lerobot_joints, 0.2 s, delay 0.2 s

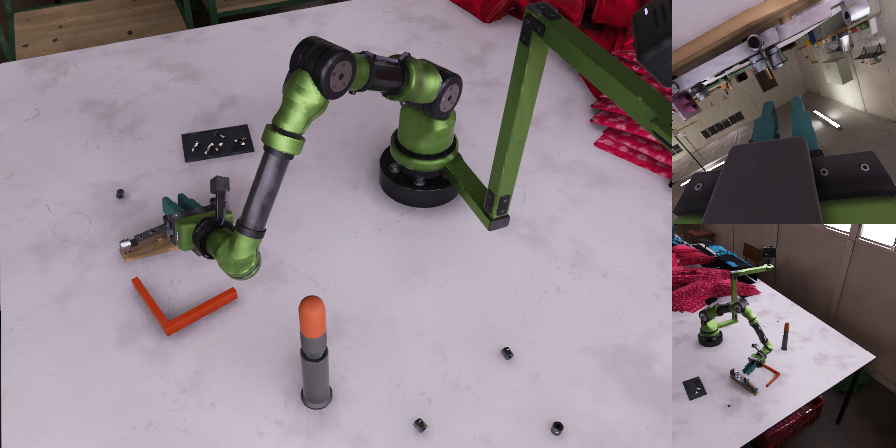R joints -24 54 2 92 -112 104 -52, 485 -3 92, 31 -93 -19, 93 26 25, 18. Camera 510 875 858, -25 -67 -70, -93 35 -1
{"j1.pos": -24.3, "j2.pos": 54.2, "j3.pos": 1.9, "j4.pos": 91.8, "j5.pos": -111.8, "j6.pos": 104.2, "j7.pos": -51.7, "grip.pos": 19}

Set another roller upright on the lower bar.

{"j1.pos": -19.3, "j2.pos": 57.1, "j3.pos": 3.2, "j4.pos": 78.1, "j5.pos": -104.0, "j6.pos": 108.3, "j7.pos": -40.8, "grip.pos": 26}
